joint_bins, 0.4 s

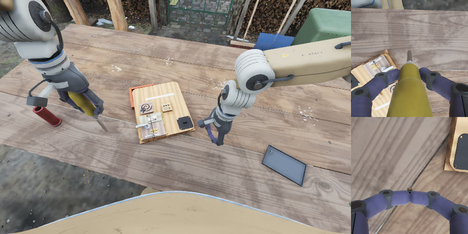R joints 92 20 -111 105 -62 -2 156, 342 -134 74, -3 12 -99, 95 30 1, 0, tips 0 -7 129, 0 7 129. L joints 130 32 -118 121 -70 26 73, 337 244 256, -2 1 -100, 19 98 1, 22, tips 0 20 146, 0 -19 146. Torso joints 503. Base. Head 0 57. Camera 92 1 599, 54 0 -84, 0 -100 0

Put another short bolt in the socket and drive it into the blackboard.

113 136 144 127 147 127 142 0 128 128 128 128 128 128 127 124 132 129 129 129 134 14 128 128 128 128 128 128 128 128 128 128 128 128
